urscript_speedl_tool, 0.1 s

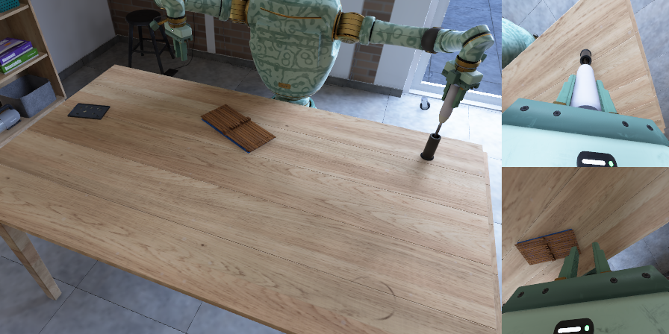R -261 681 1354, 0 100 0, -66 0 75, 27. L 668 699 1082, 0 100 0, 38 1 -92, 36. Base. Camera 948, 0 68 73, 100 -1 0

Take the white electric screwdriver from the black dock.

speedl(in_tool([0.000, 0.000, 0.000, 0.00, 0.00, 0.00]), a=5) # right
rq_move(193) # right
speedl(in_tool([-0.026, -0.005, -0.109, 0.02, 0.00, 0.08]), a=5) # left
rq_move(195) # left
set_base([0.000, 0.000, 0.00])
